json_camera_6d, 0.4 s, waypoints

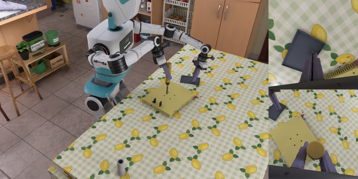R 214 -85 1550, 42 70 58, 8 60 -79, 31. L 455 -77 1929, -23 82 52, 36 57 -74, 2. Base. Camera 1153, -2 -79 -61
{"right": {"position": [0.214, -0.085, 1.550], "rotation": [0.904, -0.379, -0.200, 0.077, 0.605, -0.793], "gripper": 0.031}, "left": {"position": [0.455, -0.077, 1.929], "rotation": [0.906, -0.016, 0.423, 0.357, 0.565, -0.744], "gripper": 0.002}, "base": [0.000, 0.000, 0.000]}

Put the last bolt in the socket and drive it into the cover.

{"right": {"position": [0.225, -0.100, 1.579], "rotation": [0.903, -0.380, -0.200, 0.078, 0.604, -0.793], "gripper": 0.000}, "left": {"position": [0.424, -0.077, 1.891], "rotation": [0.975, 0.095, 0.200, 0.141, 0.429, -0.892], "gripper": 0.000}, "base": [0.000, 0.000, 0.000]}
